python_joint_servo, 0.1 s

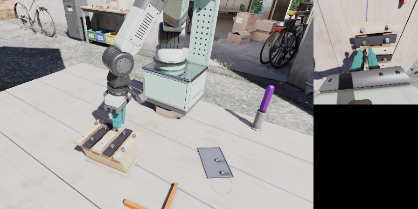R joints -36 39 -36 118 34 32 53, 418 12 171, 2 -7 -100, 97 24 0, 18. Camera 817 419 596, -72 -45 -53, -55 84 2
arm.servo_j([-0.632, 0.687, -0.622, 2.067, 0.596, 0.559, 0.930])
arm.gripper.move(0.018)

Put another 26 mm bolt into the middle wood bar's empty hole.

arm.servo_j([-0.569, 0.642, -0.493, 2.078, 0.680, 0.607, 0.860])
